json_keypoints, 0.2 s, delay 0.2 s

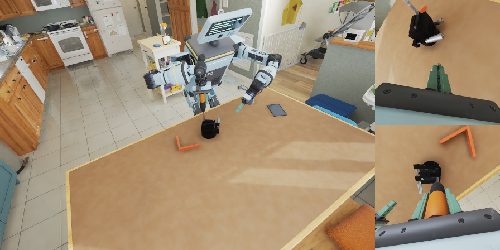R 446 -319 1009, 1 0 -100, -50 -86 0, 36. L 504 -83 872, -1 -74 -67, -51 58 -63, 3. Base. Camera 1274 -815 1617, -71 32 -63, 48 87 -11
{"right": {"points": [445.2, -318.8, 1129.1, 460.5, -294.8, 1009.2, 432.4, -343.3, 1009.0]}, "left": {"points": [505.9, 6.1, 952.6, 498.5, -76.4, 865.0, 510.1, -89.6, 879.5]}, "base": [0.0, 0.0, 0.000]}

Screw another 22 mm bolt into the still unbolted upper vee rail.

{"right": {"points": [445.6, -319.2, 1125.5, 451.5, -310.4, 1005.5, 441.4, -327.8, 1005.4]}, "left": {"points": [497.8, -23.9, 948.9, 489.6, -116.5, 872.4, 504.2, -124.6, 883.3]}, "base": [0.0, 0.1, 0.000]}
